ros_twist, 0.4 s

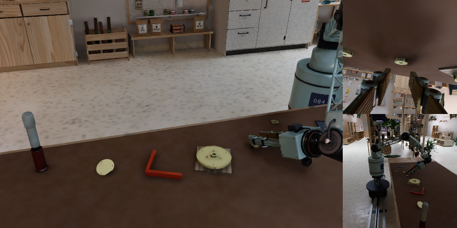R 762 -346 50, -65 -62 -44, 68 -73 1, 44. Base. Camera 1828 -429 736, -84 -21 -49, -24 97 0

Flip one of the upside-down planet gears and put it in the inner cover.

twist: {linear: {x: -0.001, y: 0.001, z: -0.015}, angular: {x: 0.00, y: 0.03, z: 0.01}}
gripper: {position: 0.044}
cmd_vel: {linear: {x: 0.000, y: 0.000}, angular: {z: 0.000}}
